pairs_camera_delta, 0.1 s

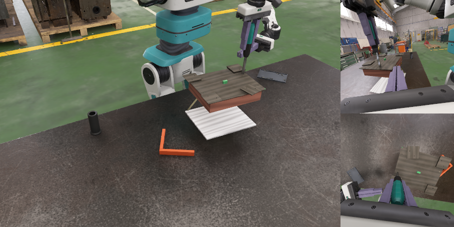R 304 -271 1190, -3 76 65, -87 30 -40, 27. L 320 -270 1357, -73 50 -45, -67 -44 60, 2. Base. Camera 802, 0 -81 -59

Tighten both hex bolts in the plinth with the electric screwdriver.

R: position x=+0 y=+1 z=+2 rotation rx=+0.0 ry=+3.2 rz=+2.4 grip=-27 | L: position x=+0 y=+0 z=+0 grip=-2 | base forward=+0 left=+0 turn_left=+0.0
